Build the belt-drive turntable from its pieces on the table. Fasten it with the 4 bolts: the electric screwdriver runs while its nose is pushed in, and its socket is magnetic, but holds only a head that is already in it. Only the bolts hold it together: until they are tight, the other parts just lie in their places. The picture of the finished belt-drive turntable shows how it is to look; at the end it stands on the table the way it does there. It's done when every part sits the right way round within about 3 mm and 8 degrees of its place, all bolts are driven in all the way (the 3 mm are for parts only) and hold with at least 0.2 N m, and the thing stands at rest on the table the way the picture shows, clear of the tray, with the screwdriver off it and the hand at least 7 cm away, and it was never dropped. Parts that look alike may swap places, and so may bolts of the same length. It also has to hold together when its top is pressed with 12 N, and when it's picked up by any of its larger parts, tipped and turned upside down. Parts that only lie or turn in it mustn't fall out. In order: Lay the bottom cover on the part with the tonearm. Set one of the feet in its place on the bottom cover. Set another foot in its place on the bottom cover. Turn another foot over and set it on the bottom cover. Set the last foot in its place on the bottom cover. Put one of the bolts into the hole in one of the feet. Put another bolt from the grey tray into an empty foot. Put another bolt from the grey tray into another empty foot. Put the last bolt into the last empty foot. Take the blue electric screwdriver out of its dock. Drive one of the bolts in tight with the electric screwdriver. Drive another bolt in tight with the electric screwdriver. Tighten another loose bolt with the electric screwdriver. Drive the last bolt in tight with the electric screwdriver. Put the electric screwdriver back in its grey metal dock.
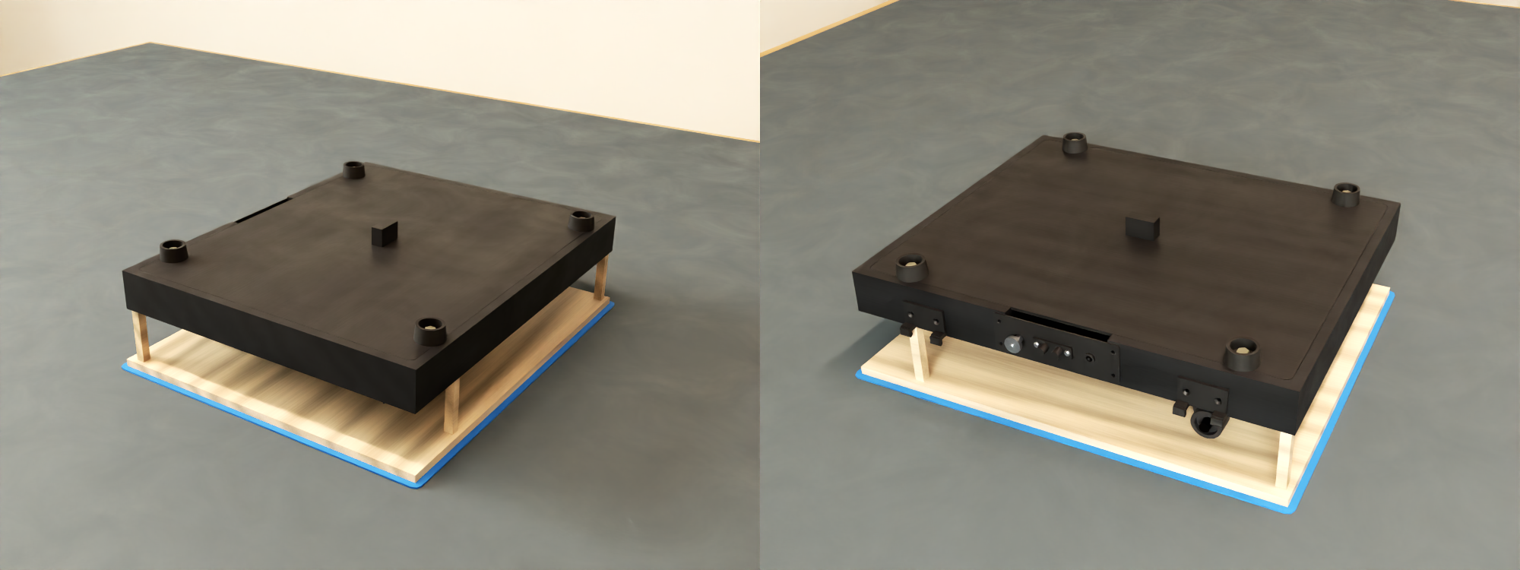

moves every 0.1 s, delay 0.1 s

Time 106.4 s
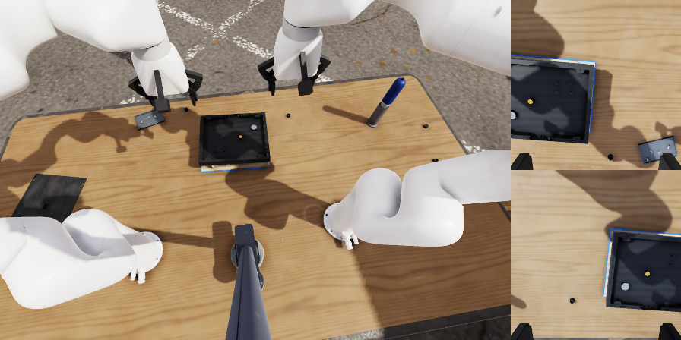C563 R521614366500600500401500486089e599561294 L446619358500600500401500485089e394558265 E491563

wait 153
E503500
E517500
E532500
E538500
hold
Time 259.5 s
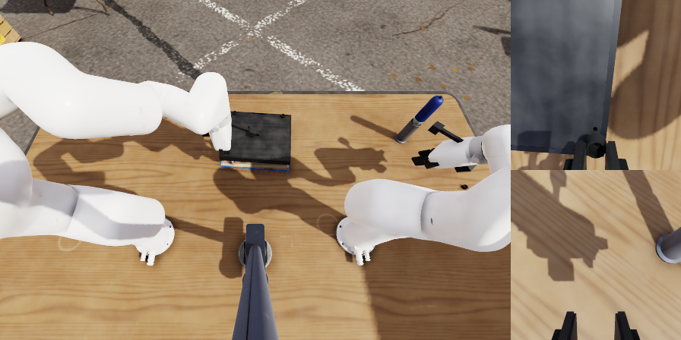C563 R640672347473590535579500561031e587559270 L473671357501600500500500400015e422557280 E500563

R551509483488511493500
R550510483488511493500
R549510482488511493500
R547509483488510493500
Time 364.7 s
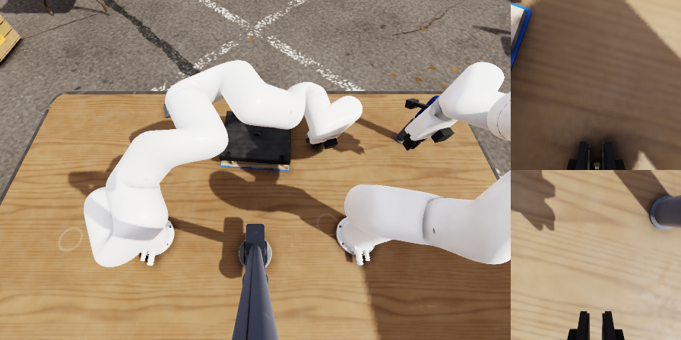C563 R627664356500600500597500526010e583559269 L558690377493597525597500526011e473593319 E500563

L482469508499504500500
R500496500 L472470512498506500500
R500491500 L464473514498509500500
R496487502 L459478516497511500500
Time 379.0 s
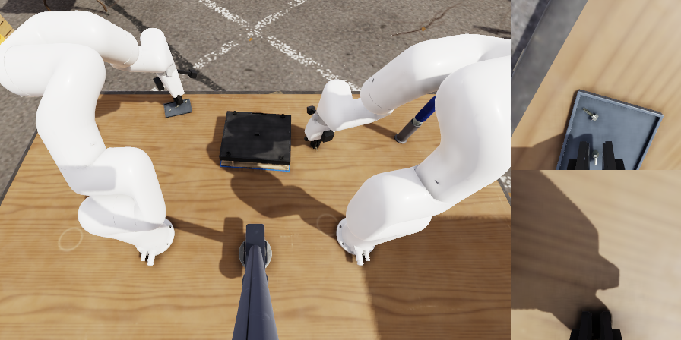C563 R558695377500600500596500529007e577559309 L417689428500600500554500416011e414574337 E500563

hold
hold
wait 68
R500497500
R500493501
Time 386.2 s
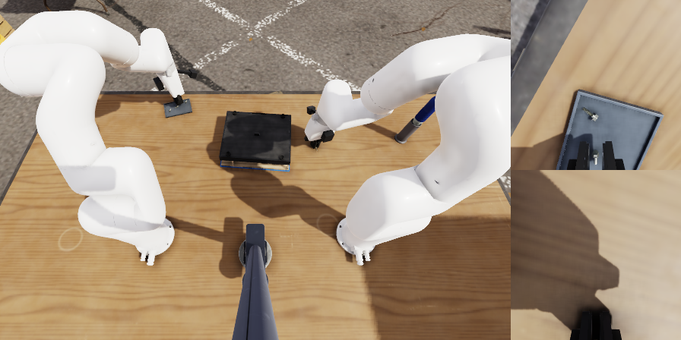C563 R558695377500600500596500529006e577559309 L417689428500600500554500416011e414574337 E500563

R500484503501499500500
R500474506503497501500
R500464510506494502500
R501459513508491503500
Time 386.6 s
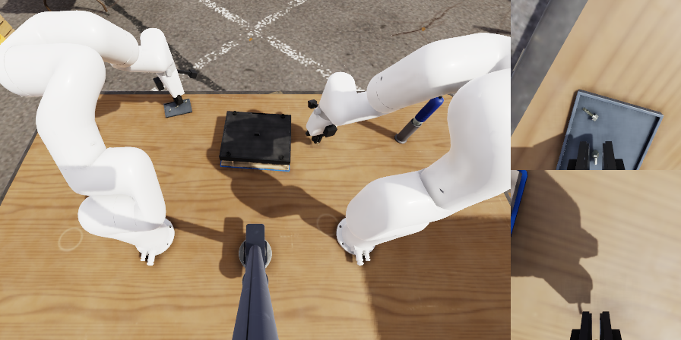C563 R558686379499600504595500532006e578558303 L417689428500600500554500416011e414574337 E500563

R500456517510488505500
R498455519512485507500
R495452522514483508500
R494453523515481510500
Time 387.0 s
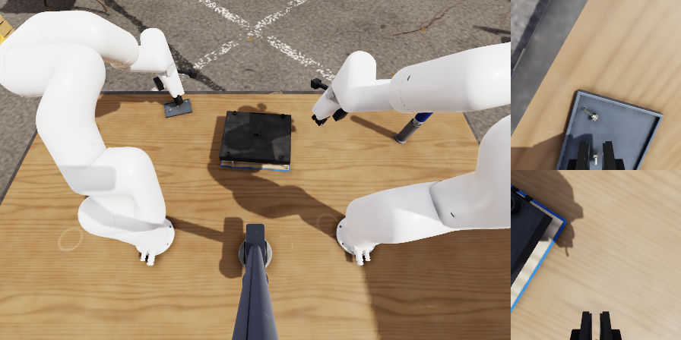C563 R557666387488597520587500550006e582557287 L417689428500600500554500416011e414574337 E500563

R492454524517478514500
R490458522517476517500
R486465519516476518500
R483475516515476519500
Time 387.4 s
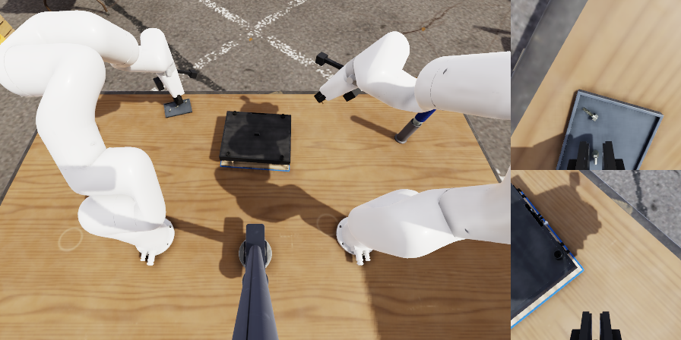C563 R553647396460585534565501576006e588557280 L417689428500600500554500416011e414574337 E500563

R481490511512475521500
R478501509511474524500
R474511506509474525500
R472520503507474525500
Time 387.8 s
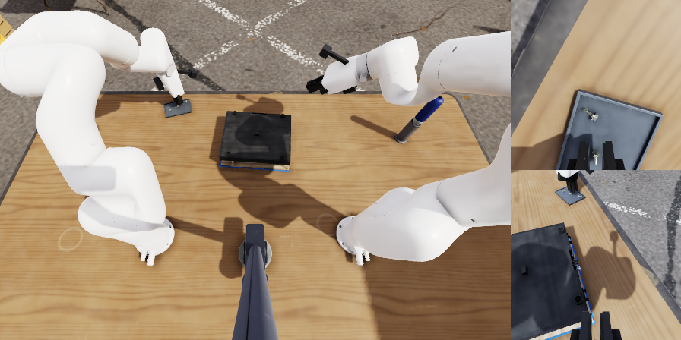C563 R543645401421558522528502596006e587557296 L417689428500600500554500416011e414574337 E500563

R473527500505476525500
R474536496503477524500
R478540494501480521500
R482537494499485516500
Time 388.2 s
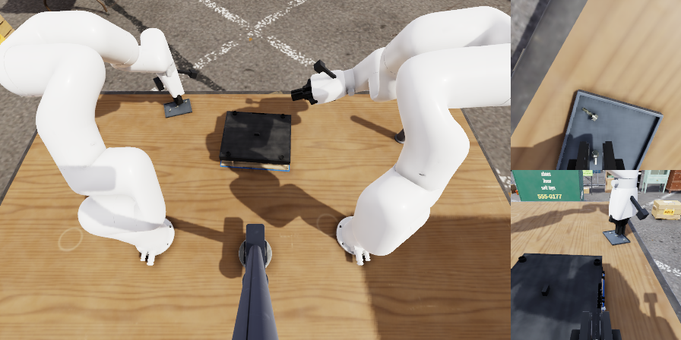C563 R533656401405532499498499600006e571564320 L417689428500600501554500416011e414574337 E500563

R488530496498491511500
R492524497498494506500 L500500500
R497517499499497503500
R499510499
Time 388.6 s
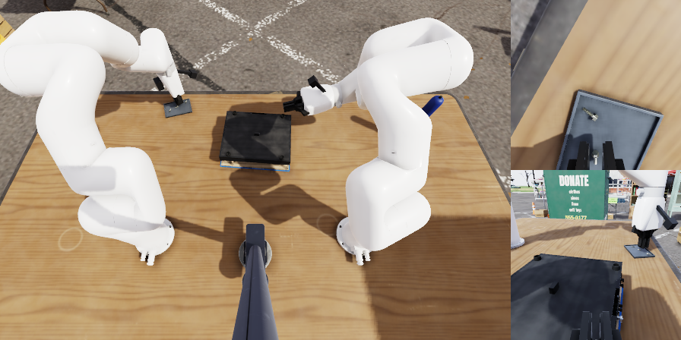C563 R528667399403518486485500599006e565578339 L417689428500600500554500416011e414574337 E500563

hold
hold
R500501500
hold
hold
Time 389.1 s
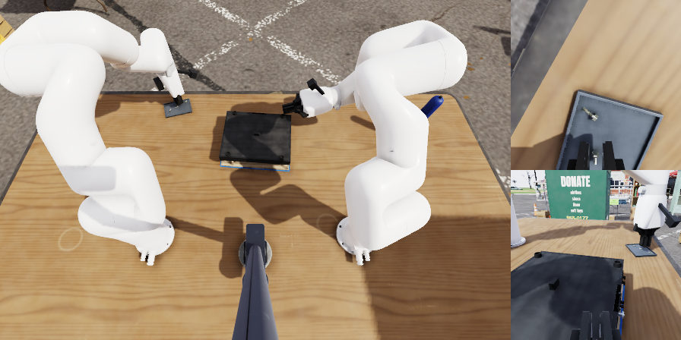C563 R528669399403518485485500599006e565580341 L417689428500600500554500416011e414574337 E500563

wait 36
R499501500
R499503500
R498505500
R499505500
R500504501
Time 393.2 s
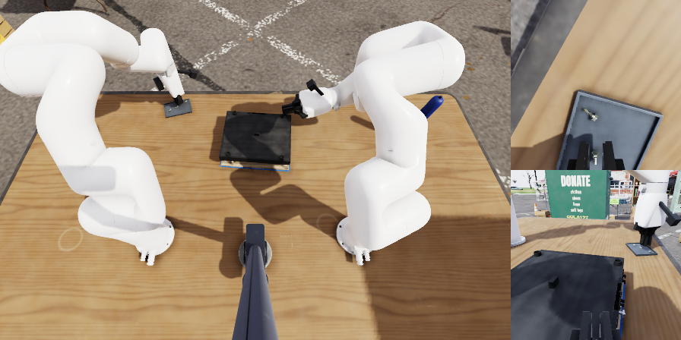C563 R527671399403518485485500599006e565581342 L417689428500600500554500416011e414574337 E500563

R501503501
R500503500
hold
R500502500
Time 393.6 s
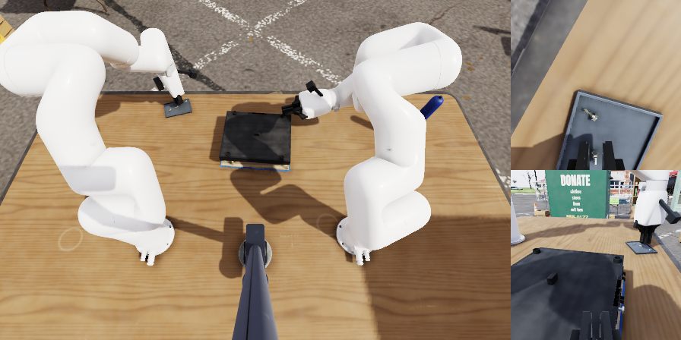C563 R527672399403518485485500599006e565582343 L417689428500600500554500416011e414574337 E500563

R500502500
hold
R500501500
R500501500
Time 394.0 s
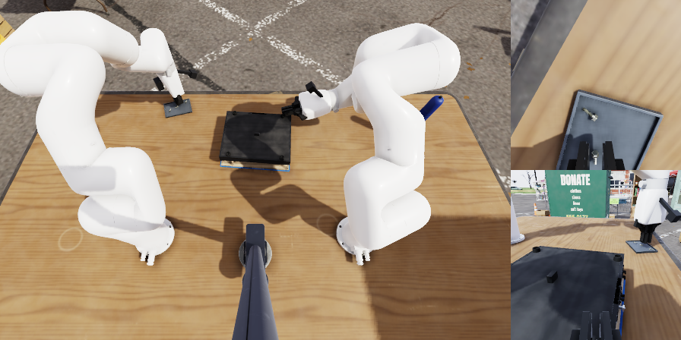C563 R527673399403518485485500599006e565583343 L417689428500600500554500416011e414574337 E500563

R500502500
hold
R500502500
hold
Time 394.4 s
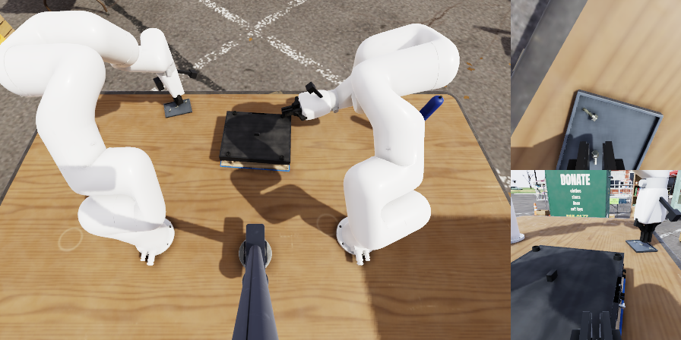C563 R527674399403518485485500599006e565583343 L417689428500600500554500416011e414574337 E500563

R500501500
R500501500
R500502500
hold
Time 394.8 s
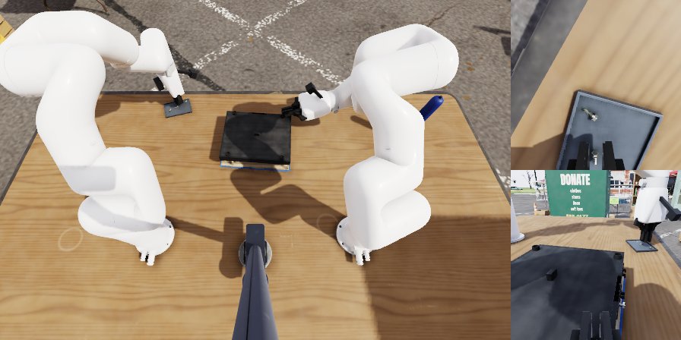C563 R527674399403518485485500599006e565583344 L417689428500600500554500416011e414574337 E500563

R500501500
R500501500
hold
R500501500
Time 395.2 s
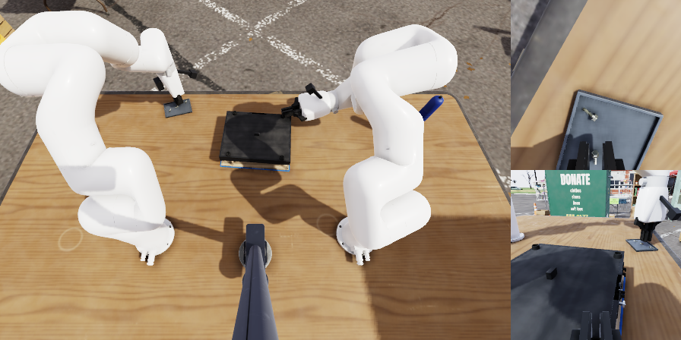C563 R527675399403518485485500599006e565584344 L417689428500600500554500416011e414574337 E500563

hold
hold
hold
hold
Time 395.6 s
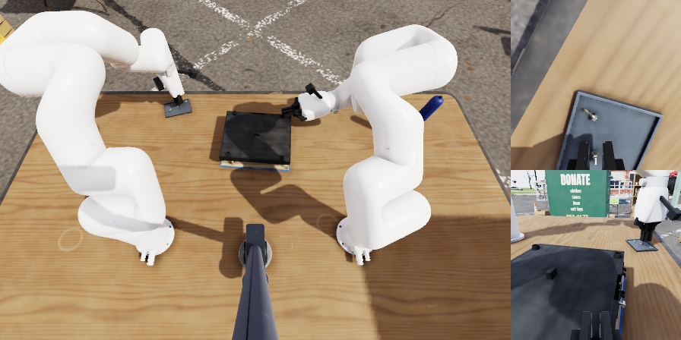C563 R527675399403518485485500599006e565584344 L417689428500600500554500416011e414574337 E500563

hold
hold
hold
hold
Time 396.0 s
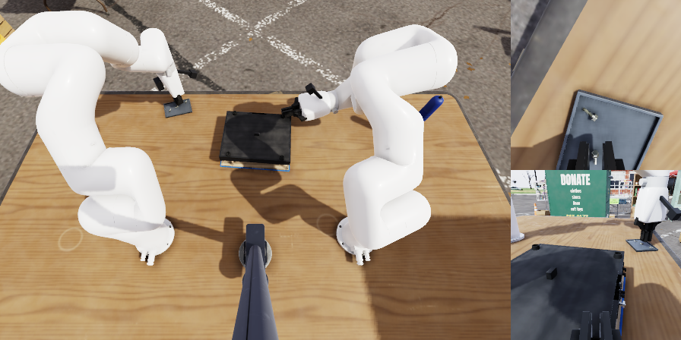C563 R527675399403518485485500599006e565584344 L417689428500600500554500416011e414574337 E500563

hold
hold
hold
R500501500500500500514
R500501500500500500509
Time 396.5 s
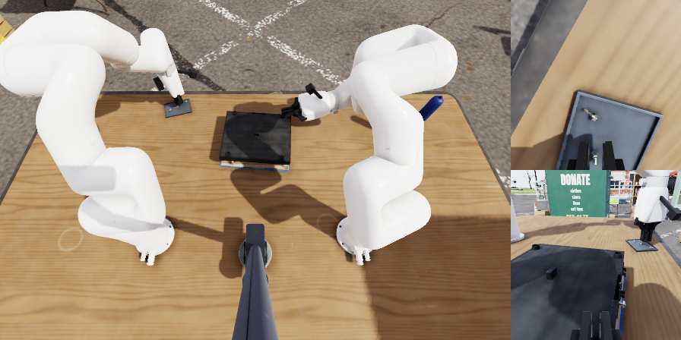C563 R527675399403518485485500599006e565584344 L417689428500600500554500416011e414574337 E500563

hold
hold
hold
hold
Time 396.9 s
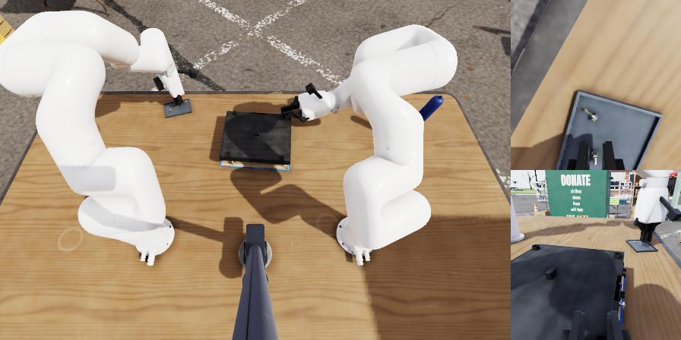C563 R527674399403517485485500599015e565584344 L417689428500600500554500416011e414574337 E500563

R501500500
R501498500
R503492500
R507485501
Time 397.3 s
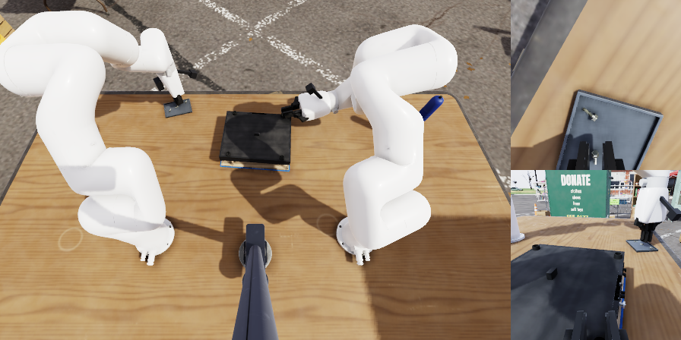C563 R527674399403517485485500599015e565584344 L417689428500600500554500416011e414574337 E500563

R509484502e501493494
R508488501
R503493500
R502497501
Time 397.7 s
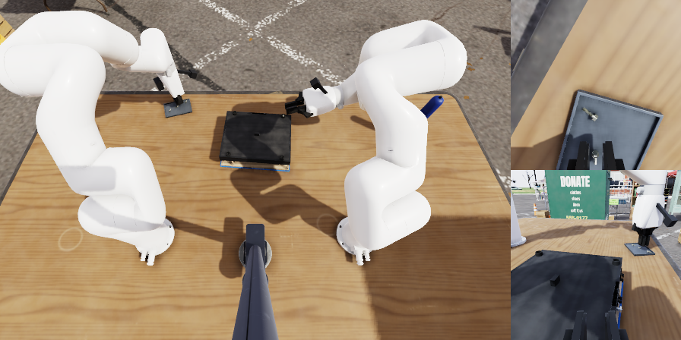C563 R531668400403518485485500599015e566581342 L417689428500600500554500416011e414574337 E500563

hold
hold
hold
hold
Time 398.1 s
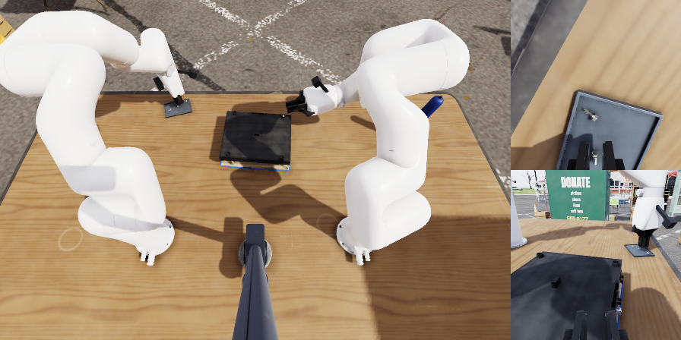C563 R531668400403518485485500599015e566580341 L417689428500600500554500416011e414574337 E500563

hold
hold
hold
hold
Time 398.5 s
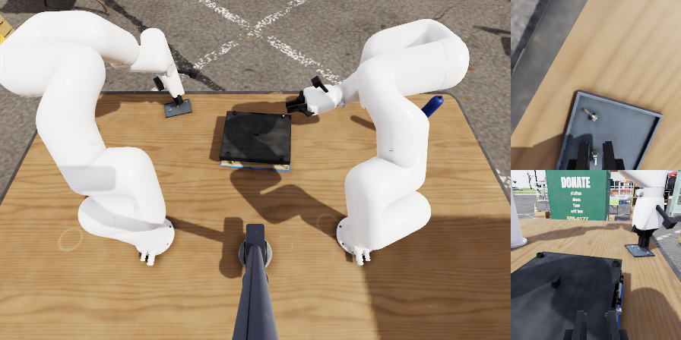C563 R531668400403518485485500599015e566580341 L417689428500600500554500416011e414574337 E500563

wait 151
R500499500 L500501500
R502496499500500499500 L500504500
R506494498500501496500 L500507500
R514492496501502490500 L500508500
R523492492502503485500 L501507501
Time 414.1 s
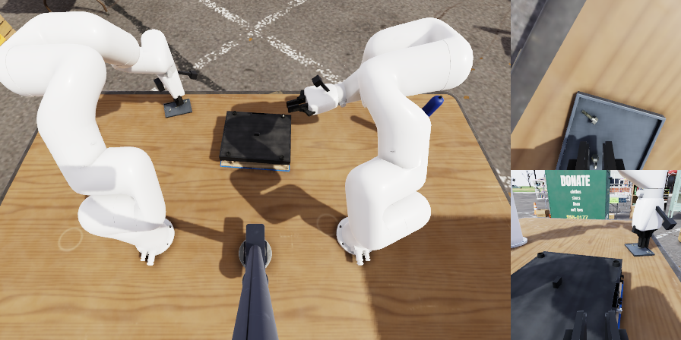C563 R532666400403520486486500599015e566579340 L417691428500600500554500416011e414575337 E500563

R533494489503504479500 L501506500
R538498486502505475500 L501505500
R539499486502505473500 L500503500
R544500484501505470500 L500502500
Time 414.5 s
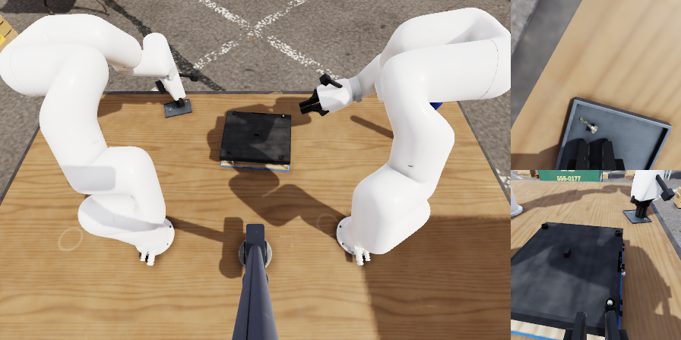C563 R545664395412547492492500600015e570566324 L418693428500600500554500416011e414576339 E500563

R546500484501505469500 L499501500
R548500485501505468500
R544500485500505469500
R542499486500505470500 L500500500
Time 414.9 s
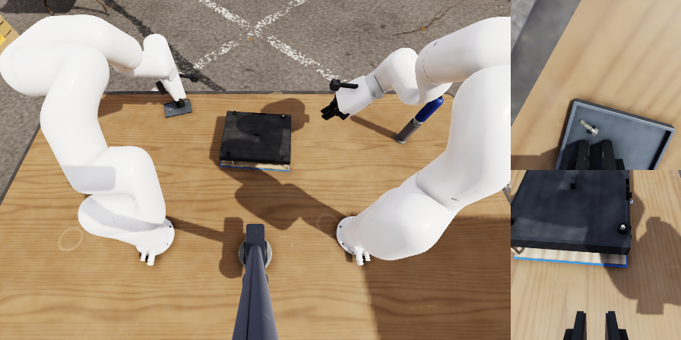C563 R565664388439580499500501600015e585557301 L418694428500600500554500416011e414576339 E500563

R543499486499505470500
R542499487498505472500
R539499487498505474500
R533498489498504478500
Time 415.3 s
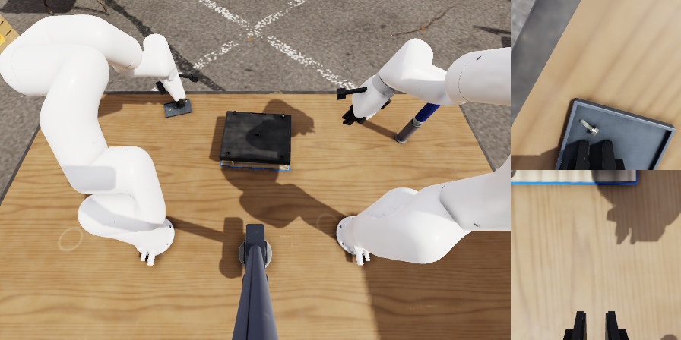C563 R583664382476597502508500600015e595558286 L417694428500600500554500416011e414576339 E500563

R522498492498502485500
R512499496499501491500
hold
hold
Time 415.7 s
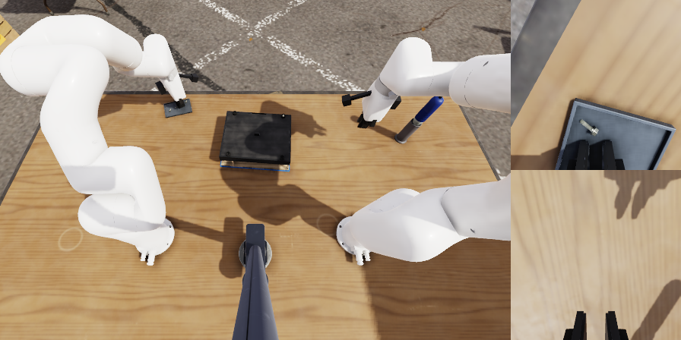C563 R593664379499600501512499599015e594558282 L417694428500600500554500416011e414576339 E500563

hold
hold
hold
hold
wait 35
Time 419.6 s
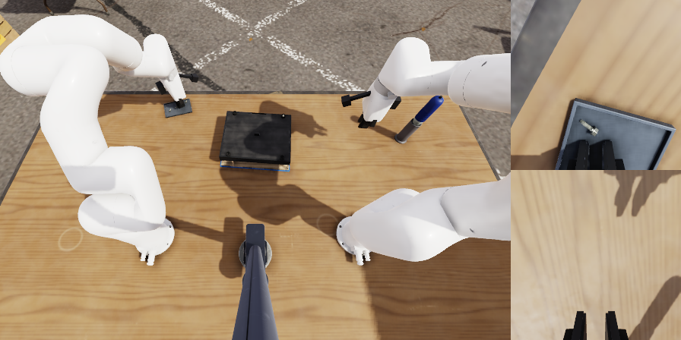C563 R593663379500600501512499599015e594558282 L417694428500600500554500416011e414576339 E500563

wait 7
L500500500500500500490
hold
hold
hold
hold
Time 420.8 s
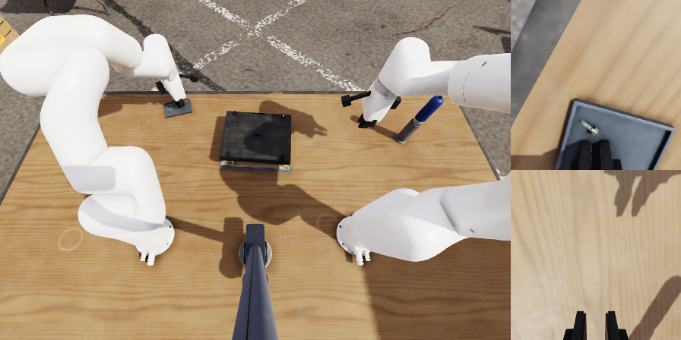C563 R593663379500600501512499599015e594558282 L418694428500600500554500416007e414576339 E500563

hold
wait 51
L501497500
L502492500500501499500
L508484498502503495500
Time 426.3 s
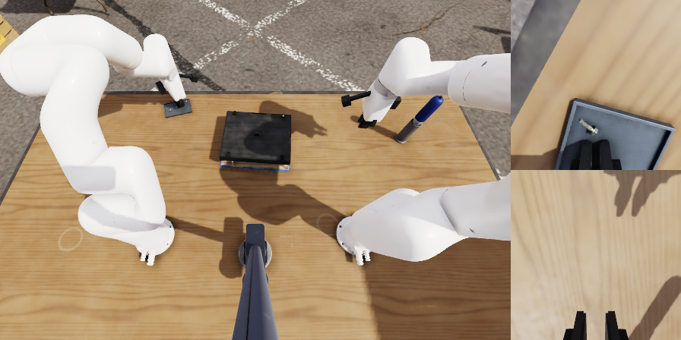C563 R593663379500600501512499599015e594558282 L418694428500600500554500416006e414576339 E500563

L515478494505506491500
L526474489508509484500
L537472485510513478500
L543472483511515474500
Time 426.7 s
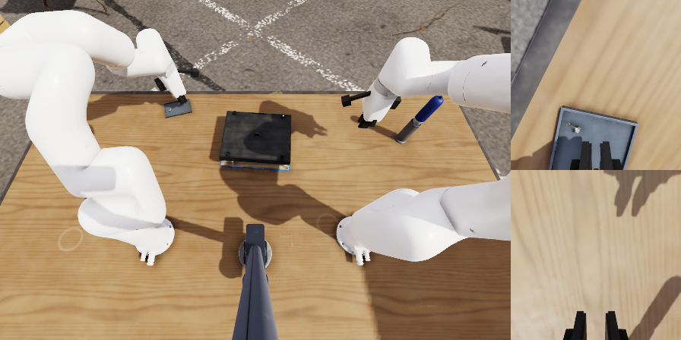C563 R593664379500600501512499599015e594558282 L424685426514599507547500412006e412570332 E500563

L547473482510516471500
L547475481508516469500
L548474482507517468500
L546476483505516469500
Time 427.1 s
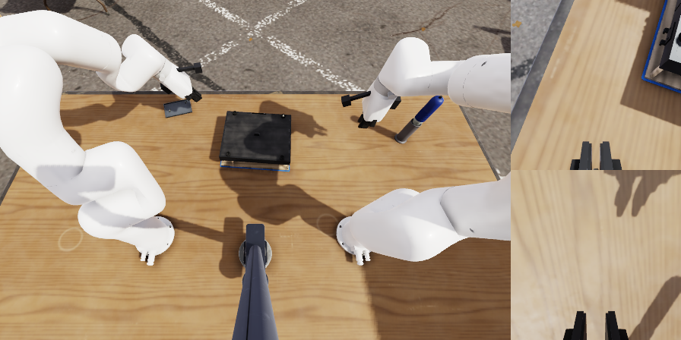C563 R593664379500600501512499599015e594558282 L444673418553583513525499403006e406565322 E500563

L544479482503516469500
L542485482501516469500
L542491481500516468500e475526530
L538499481499514471500
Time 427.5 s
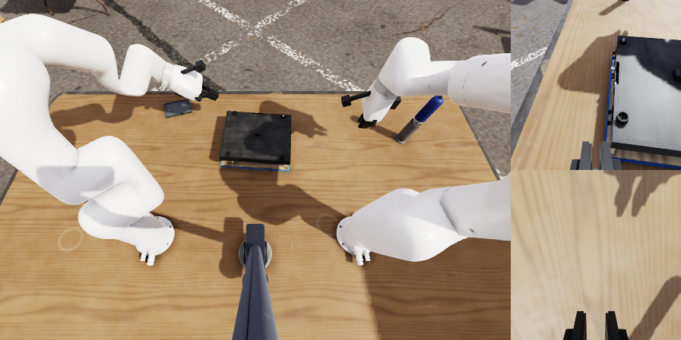C563 R593664379500600501512499599015e594558282 L463664411585553501502499400006e399569326 E500563

L531506485498511476500
L521511490498508484500
L511513494499505491500
L504510499
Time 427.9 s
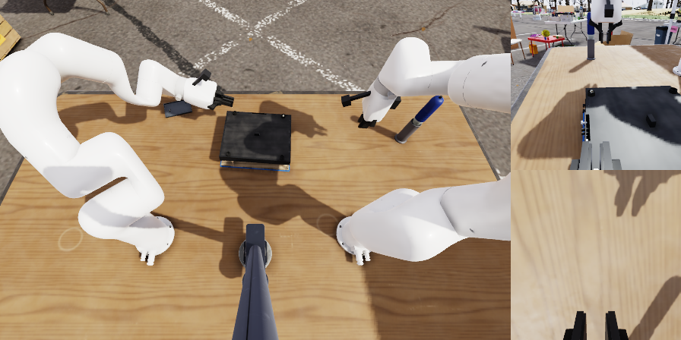C563 R593663379500600501512499599015e594558282 L476666404597521485484500401006e390582338 E500563

L501508498
L500503501
hold
hold
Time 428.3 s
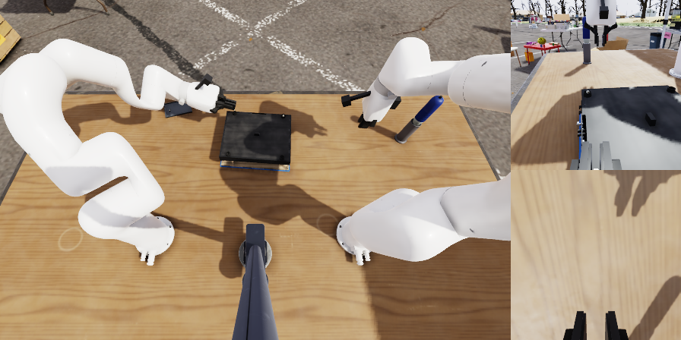C563 R593663379500600501512499599015e594558282 L477669404597518483482500402006e389586341 E500563

hold
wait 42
L500501499
L500504499
L500506499
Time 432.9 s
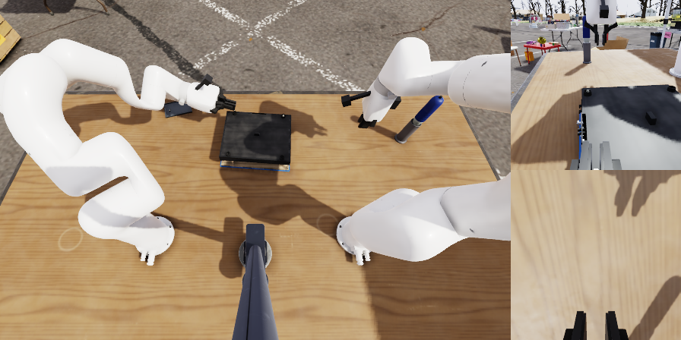C563 R593663379500600501512499599015e594558282 L477670404597518483483500402006e389586341 E500563

L500506500
L500504501
L500504500
L500503500
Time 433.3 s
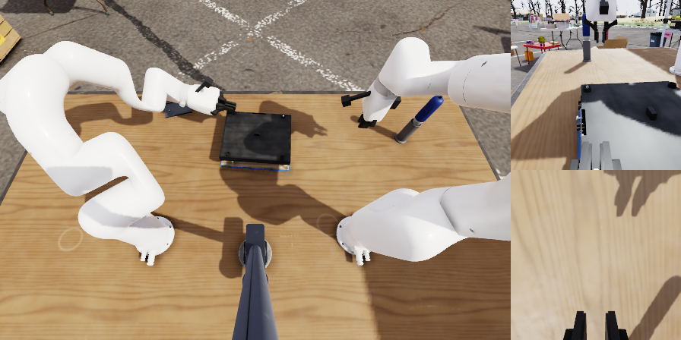C563 R593663379500600501512499599015e594558282 L477672404597518483483500402006e389587342 E500563

L501502500
L501501500
L500501500
L499502500
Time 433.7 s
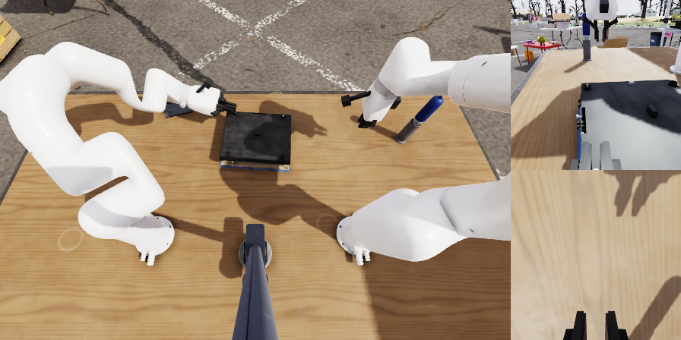C563 R593663379500600501512499599015e594558282 L477673404597518483483500402006e389588343 E500563

hold
L500501500
L500501500
L500502500
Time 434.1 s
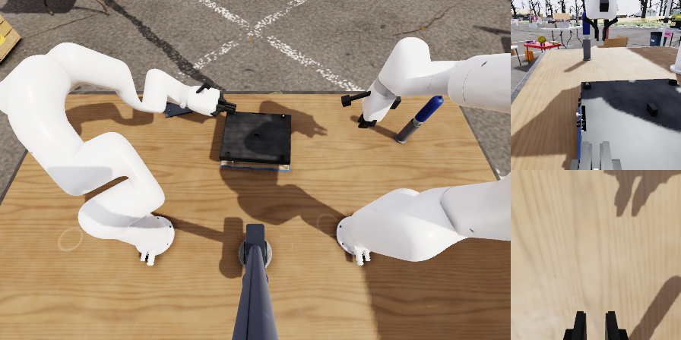C563 R593663379500600501512499599015e594558282 L477673404597518483483500402006e389588343 E500563

L500502500
hold
L500502500
hold
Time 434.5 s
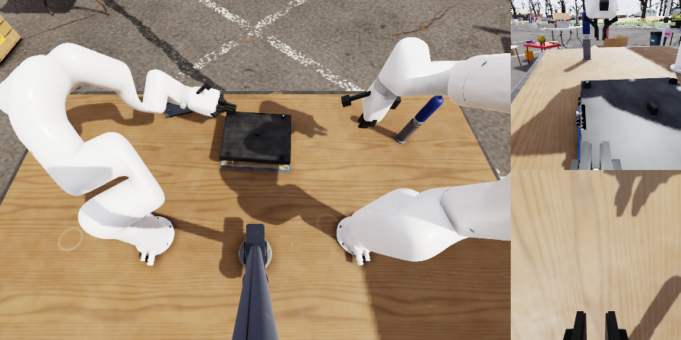C563 R593663379500600501512499599015e594558282 L477674404597518483483500402006e389589343 E500563

L500502500
L500501500
hold
L500502500
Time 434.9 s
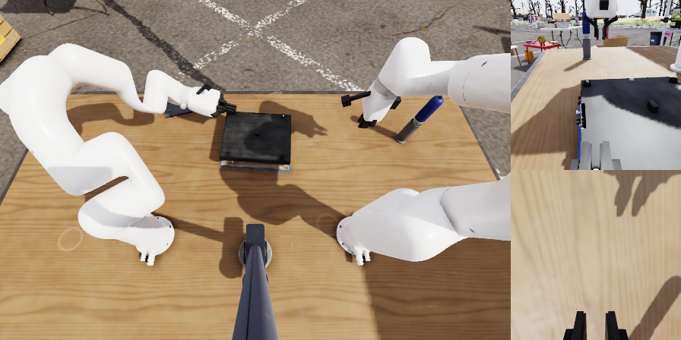C563 R593663379500600501512499599015e594558282 L477675404597518483482500402006e389589344 E500563

hold
L500500500
hold
hold
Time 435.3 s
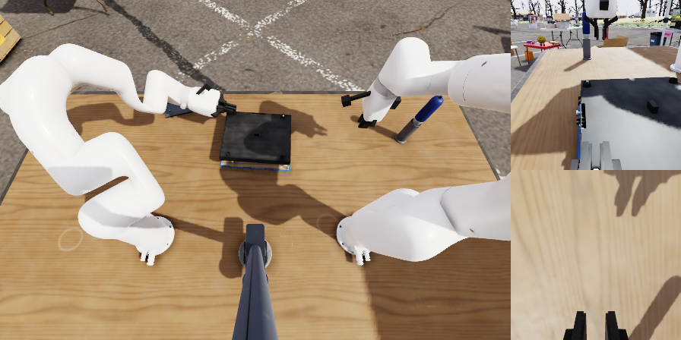C563 R593663379500600501512499599015e594558282 L477675404597518483483500402006e389589344 E500563

hold
hold
hold
hold
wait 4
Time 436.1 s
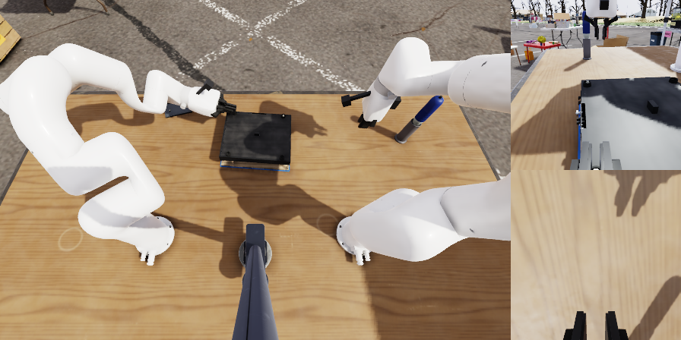C563 R593663379500600501512499599015e594558282 L477675404597518483483500402006e389589344 E500563

L500500499500500500514
L500500499500500500509
hold
hold
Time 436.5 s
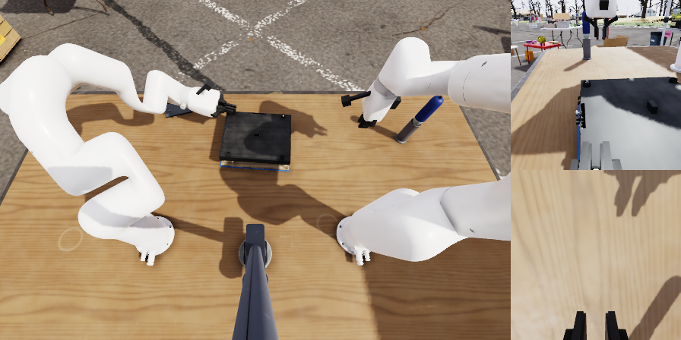C563 R593663379500600501512499599015e594558282 L477675403597518483483500402008e389589343 E500563

hold
L500498501
L499494501
L496487502
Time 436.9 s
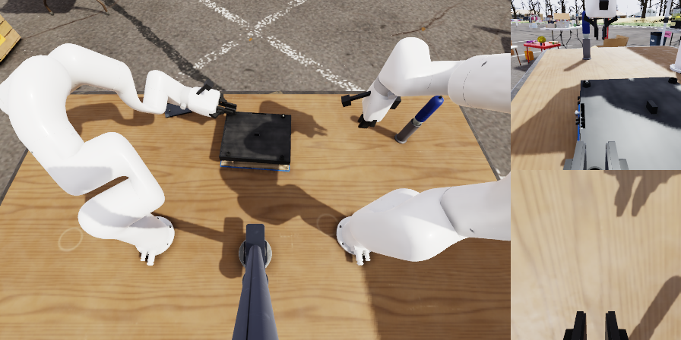C563 R593663379500600501512499599015e594558282 L477674403597518483483500402016e389589343 E500563

L493484502
L493486502
L494491500
hold
